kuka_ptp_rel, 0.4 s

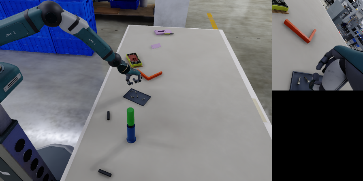R joints 62 66 77 -1 -8, 383 -597 824, -7 -5 -100, 56 -83 0, 3, tips 18 34 106, 18 60 108, 6 43 75. Torso joints 710. Base. Camera -491 -732 1551, 74 11 -66, 14 -99 0

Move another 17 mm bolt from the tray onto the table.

PTP_REL {A1 -0.07, A2 0.03, A3 -0.07, A4 0.05, A5 0.06}
SET_base({forward -62.5, left 0.0, turn_left -0.07})
